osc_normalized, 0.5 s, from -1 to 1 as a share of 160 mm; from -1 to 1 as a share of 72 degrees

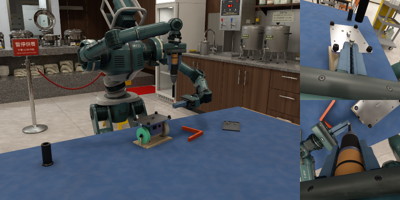R 430 103 374, 0 0 -100, -26 -97 0, 37. L 430 115 169, 0 -99 -12, -100 0 0, 3. Base. Camera 1632 -723 590, -84 48 -26, 50 87 -1

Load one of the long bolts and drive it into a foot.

[0.010, 0.016, -0.159, 0.000, 0.000, 0.000, 0.43, 0.000, 0.000, 0.000, 0.000, 0.000, 0.000, 0.94, 0.000, 0.000, 0.000]
